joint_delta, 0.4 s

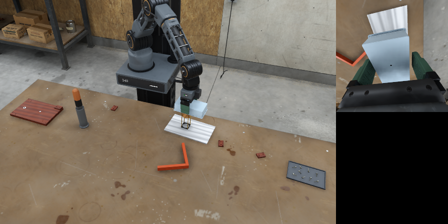R joints -49 33 93 0 54 146, 381 375 148, 0 0 -100, -99 12 0, 86. Torso joints 460. Base. Camera 1387 611 979, -72 -24 -65, -32 95 0

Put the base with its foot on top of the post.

R503468477500555499500 B500500500
